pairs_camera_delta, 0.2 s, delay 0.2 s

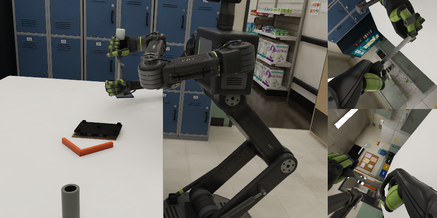R -195 -115 1413, 49 3 -87, -87 10 -49, 0, tips 19 40 107, 19 53 108, 7 44 64, -10 43 57, -22 41 52. L -241 -245 1337, -82 17 -55, 57 11 -81, 0, tips 35 -63 103, 20 -37 69, 5 -36 70, -9 -30 67, -21 -29 65. Base. Camera 507, 7 -95 -31

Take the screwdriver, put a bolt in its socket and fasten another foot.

R: position x=+1 y=+12 z=+5 rotation rx=+0.1 ry=+0.0 rz=+0.0 thumb thumb_x=-1 thumb_y=+3 thumb_z=-2 index index_x=+0 index_y=-3 index_z=-2 middle middle_x=+0 middle_y=+0 middle_z=+2 ring ring_x=+0 ring_y=+0 ring_z=+3 little little_x=+1 little_y=+0 little_z=+1 | L: position x=+0 y=-1 z=-1 rotation rx=+0.1 ry=+0.0 rz=+0.0 thumb thumb_x=-1 thumb_y=-2 thumb_z=-1 index index_x=+1 index_y=-8 index_z=-11 middle middle_x=+0 middle_y=-8 middle_z=-18 ring ring_x=-2 ring_y=-12 ring_z=-17 little little_x=-1 little_y=-12 little_z=-19 | base forward=+0 left=+0 turn_left=+0.0
